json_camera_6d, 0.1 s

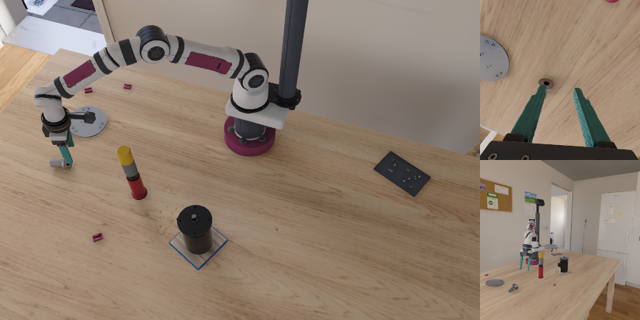R -490 -24 1224, -13 51 85, 12 86 -50, 45. Camera 1118, -1 -58 -82
{"arm": {"position": [-0.490, -0.024, 1.224], "rotation": [0.984, -0.039, 0.173, 0.121, 0.858, -0.498], "gripper": 0.045}}

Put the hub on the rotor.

{"arm": {"position": [-0.526, -0.027, 1.261], "rotation": [0.980, 0.125, 0.155, -0.023, 0.844, -0.536], "gripper": 0.045}}
